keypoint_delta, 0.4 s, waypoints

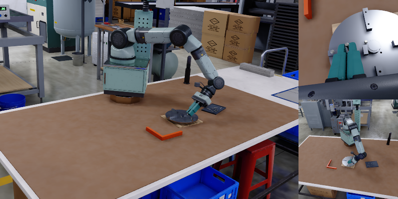R 268 682 1682, -62 67 -41, -56 -1 83, 6. Camera 739, 2 35 94, 100 -7 0

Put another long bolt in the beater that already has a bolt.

R500502500497501505504501495
